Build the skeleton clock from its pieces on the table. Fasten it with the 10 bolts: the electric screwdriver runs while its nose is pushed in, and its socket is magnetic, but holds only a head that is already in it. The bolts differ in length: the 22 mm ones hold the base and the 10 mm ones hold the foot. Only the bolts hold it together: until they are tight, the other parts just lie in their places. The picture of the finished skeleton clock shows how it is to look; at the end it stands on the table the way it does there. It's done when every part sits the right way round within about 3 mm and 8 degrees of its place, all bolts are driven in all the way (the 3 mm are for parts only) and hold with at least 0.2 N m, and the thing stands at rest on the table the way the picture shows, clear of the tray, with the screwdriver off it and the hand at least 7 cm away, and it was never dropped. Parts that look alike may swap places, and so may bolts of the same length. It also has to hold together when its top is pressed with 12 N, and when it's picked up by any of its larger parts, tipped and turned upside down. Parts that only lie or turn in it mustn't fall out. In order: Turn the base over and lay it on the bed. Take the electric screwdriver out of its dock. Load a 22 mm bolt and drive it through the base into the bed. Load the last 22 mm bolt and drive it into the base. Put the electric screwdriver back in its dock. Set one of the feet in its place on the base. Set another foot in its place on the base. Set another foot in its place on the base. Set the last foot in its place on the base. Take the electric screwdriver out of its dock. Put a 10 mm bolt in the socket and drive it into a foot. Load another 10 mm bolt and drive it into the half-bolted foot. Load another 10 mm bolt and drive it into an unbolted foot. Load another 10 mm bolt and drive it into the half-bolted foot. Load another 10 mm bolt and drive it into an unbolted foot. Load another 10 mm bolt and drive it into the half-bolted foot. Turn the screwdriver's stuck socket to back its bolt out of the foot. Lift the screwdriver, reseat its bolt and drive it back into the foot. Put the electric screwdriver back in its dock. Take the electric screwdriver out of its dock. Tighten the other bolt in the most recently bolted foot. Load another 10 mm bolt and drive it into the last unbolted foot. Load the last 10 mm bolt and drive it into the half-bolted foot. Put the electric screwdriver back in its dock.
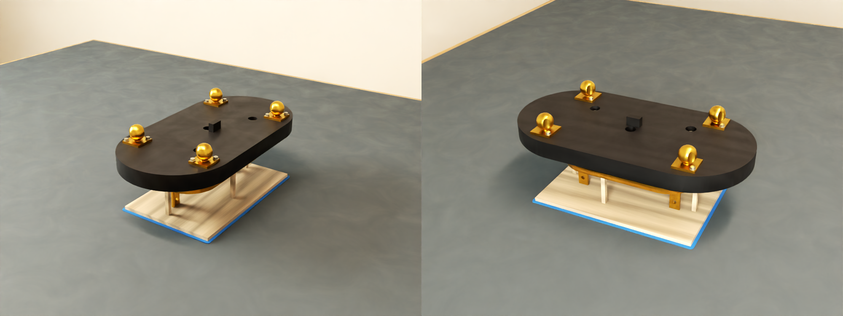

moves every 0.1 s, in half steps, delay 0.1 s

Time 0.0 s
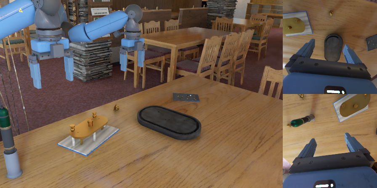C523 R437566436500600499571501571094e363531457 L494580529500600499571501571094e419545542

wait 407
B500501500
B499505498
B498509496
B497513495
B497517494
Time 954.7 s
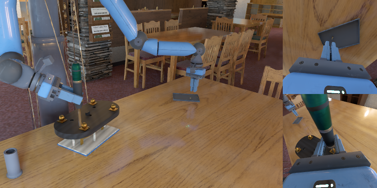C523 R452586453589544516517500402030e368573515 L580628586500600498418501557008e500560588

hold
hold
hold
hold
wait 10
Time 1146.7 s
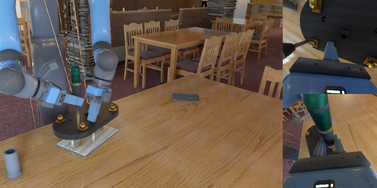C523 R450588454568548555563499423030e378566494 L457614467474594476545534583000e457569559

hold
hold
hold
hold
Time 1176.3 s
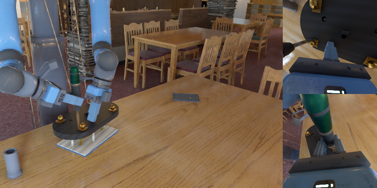C523 R450587453568549555563500422030e378566494 L457614467474593476545534582000e457569559

hold
hold
hold
hold
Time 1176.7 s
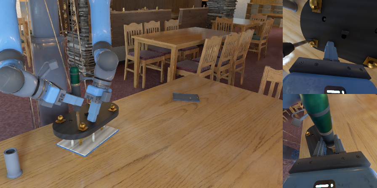C523 R450587453568549555563500422030e378566494 L457614467474593476545534582000e457569559

hold
hold
hold
hold
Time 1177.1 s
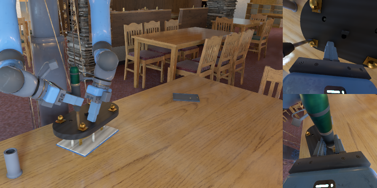C523 R450587453568549555563500422030e378566494 L457614467474593476545534582000e457569559

hold
hold
hold
hold
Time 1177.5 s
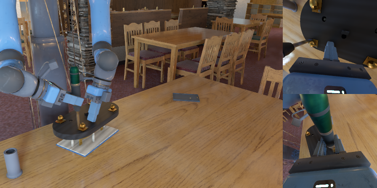C523 R450587453568549555563500422030e378566494 L457614467474593476545534582000e457569559

hold
hold
hold
hold
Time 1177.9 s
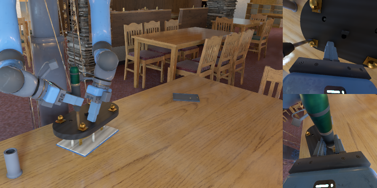C523 R450587453568549555563500422030e378566494 L457614467474593476545534582000e457569559

hold
hold
hold
hold
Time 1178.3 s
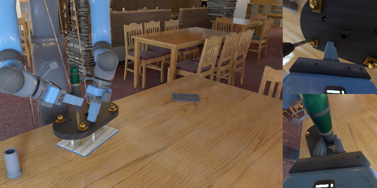C523 R450587453568549555563500422030e378566494 L457614467474593476545534582000e457569559

hold
hold
hold
hold
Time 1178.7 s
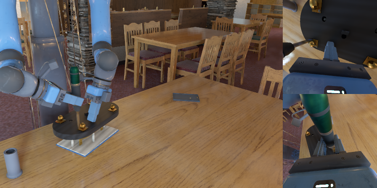C523 R450587453568549554563500422030e378566494 L457614467474593476545534582000e457569559

hold
hold
hold
hold
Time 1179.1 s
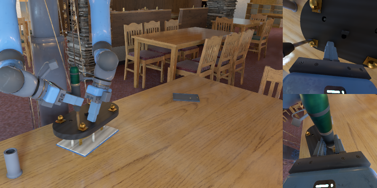C523 R450587453568549555563500422030e378566494 L457614467474593476545534582000e457569559

hold
hold
hold
hold
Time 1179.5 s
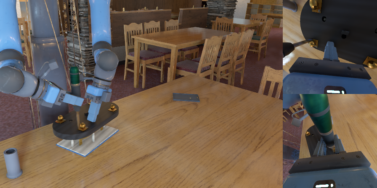C523 R450587453568549555563500422030e378566494 L457614467474593476545534582000e457569559

hold
hold
hold
hold
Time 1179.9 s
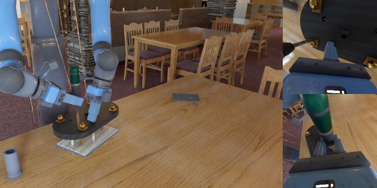C523 R450587453568549555563500422030e378566494 L457614467474593476545534582000e457569559

hold
hold
hold
hold
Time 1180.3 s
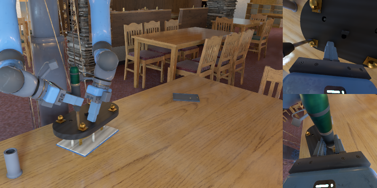C523 R450587453568549555563500422030e378566494 L457614467474593476545534582000e457569559

hold
hold
hold
hold
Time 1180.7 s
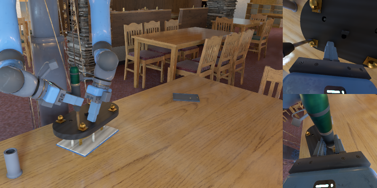C523 R450587453568549555563500422030e378566494 L457614467474593476545534582000e457569559

hold
hold
hold
hold
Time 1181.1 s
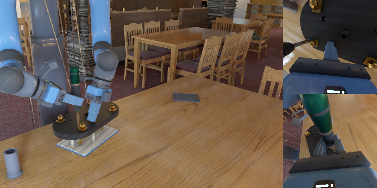C523 R450587453568549555563500422030e378566494 L457614467474593476545534582000e457569559

hold
hold
hold
hold
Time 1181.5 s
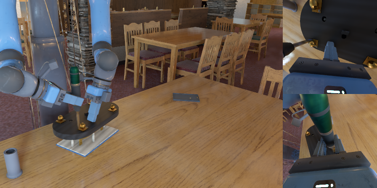C523 R450587453568549555563500422030e378566494 L457614467474593476545534582000e457569559

hold
hold
hold
hold
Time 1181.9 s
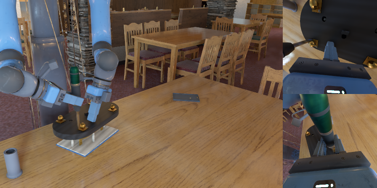C523 R450587453568549555563500422030e378566494 L457614467474593476545534582000e457569559

hold
hold
hold
hold
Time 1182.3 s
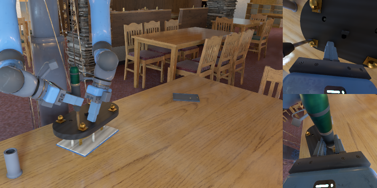C523 R450587453568549555563500422030e378566494 L457614467474593476545534582000e457569559

hold
hold
hold
R500480502
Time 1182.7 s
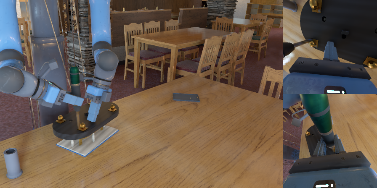C523 R450587453568549555563500422030e378566494 L457614467474593476545534582000e457569559

R501484504504498497500
R501486504502498498500
R499490504502498498500
R500494502502500500500
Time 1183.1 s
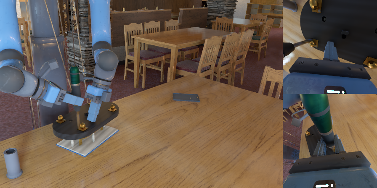C523 R450587453568549554563500422030e378566494 L457614467474593475545534582000e457569559

R501496504500500502500
R501498504
hold
hold
